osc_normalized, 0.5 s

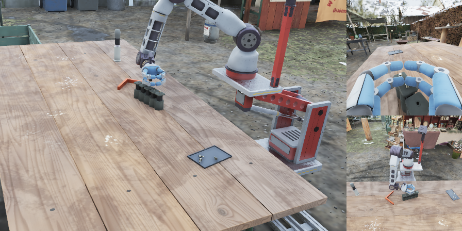R 803 35 886, 18 98 -11, 98 -18 -4, 1, tips 18 -9 131, 18 8 131, -18 8 131, -18 -8 131. Base. Camera 1531 1578 1544, -43 -79 -44, -89 44 7

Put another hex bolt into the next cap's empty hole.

[-0.006, 0.070, -0.052, 0.000, 0.000, 0.000, 1.00, 0.000, 0.026, -0.022, 0.000, -0.044, -0.024, 0.000, -0.045, -0.026, 0.000, 0.042, -0.026, 0.000, 0.000, 0.000]
